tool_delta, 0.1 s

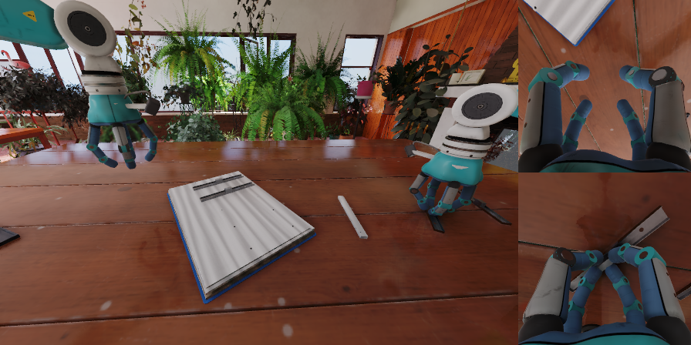R 386 235 317, 0 100 0, 86 0 -51, 8, tips 0 -11 121, 15 0 121, 0 10 120, -13 0 121. L -274 130 348, 0 100 0, 55 0 -84, 48, tips 0 30 123, 31 0 123, 0 -31 123, -31 0 123. Base. Head 3 25. Camera 249, 0 42 91, 100 0 0

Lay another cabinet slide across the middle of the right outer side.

R500500497500500500499t500500500i496500499m500499500r504500499 L500500500500500500501t500500500i500500500m500500500r499500499 B500500500 E500500
